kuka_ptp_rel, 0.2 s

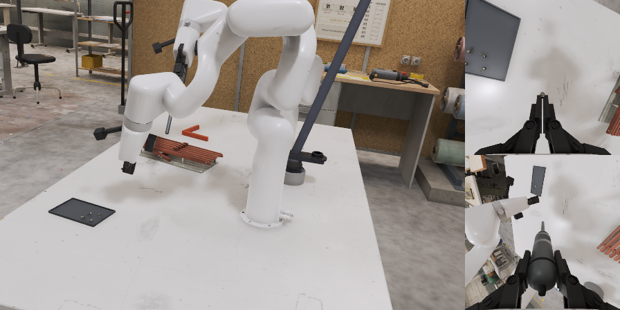R joints 55 -2 -11 110 40 51 19, 397 128 354, -6 65 -76, 7 -76 -65, 35. L joints -27 -10 13 150 37 35 -34, 447 387 121, 25 -25 -93, 14 -95 29, 2. Camera -16 1429 593, 15 -93 -35, -97 -20 10

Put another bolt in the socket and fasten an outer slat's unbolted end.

R: GRIP(20.0)
L: PTP_REL {A1 0.74, A2 0.02, A3 -1.87, A4 -0.78, A5 0.64, A6 3.47, A7 -9.15}
L: GRIP(0.0)
